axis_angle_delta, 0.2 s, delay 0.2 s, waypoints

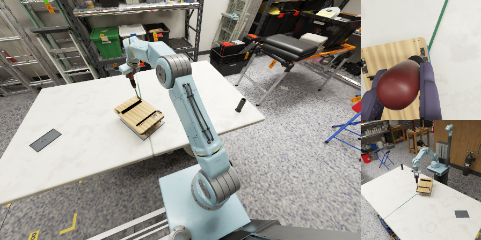R 763 204 294, 43 25 -87, 50 -86 0, 34. Base. Camera 11 159 698, 59 -21 -78, -34 -94 0

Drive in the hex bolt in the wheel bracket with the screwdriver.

position: -0.1 0.0 0.3; rotation: -0.15 -0.04 0.99 0.8; gripper: 2.6
base: 0.0 0.0 0.0
